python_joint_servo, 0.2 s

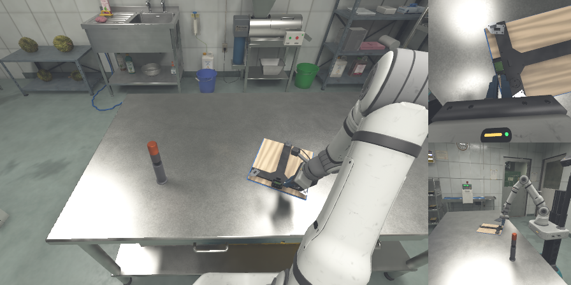R joints 30 32 125 54 31 -134, 489 -136 59, 26 33 -91, 82 -57 2, 6. Torso joints 455. Base. Head 0 43. Camera 6 151 731, 73 1 -69, 1 -100 0
arm.servo_j([0.516, 0.555, 2.174, 0.935, 0.544, -2.331])
arm.gripper.move(0.006)
torso.move(0.455)
base.move(0.000, 0.000, 0.000)
head.move(0.008, 0.755)

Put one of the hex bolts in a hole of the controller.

arm.servo_j([0.518, 0.588, 2.185, 1.046, 0.547, -2.457])
arm.gripper.move(0.004)
